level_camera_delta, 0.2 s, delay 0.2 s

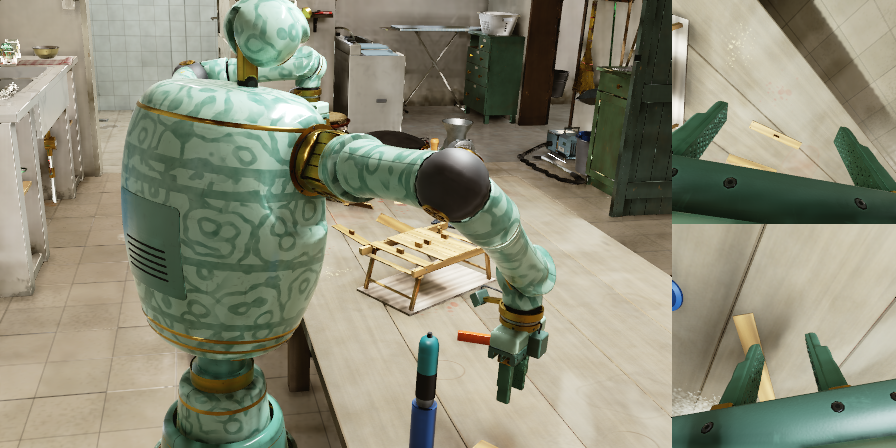R 305 655 1045, -1 100 0, 62 0 79, 44. L -63 450 1826, 0 100 0, -72 0 69, 110. Base. Camera 1507, 1 34 94, 100 -2 0

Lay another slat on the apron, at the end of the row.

R499499501500500500500 L499500501500500500500 B483480456
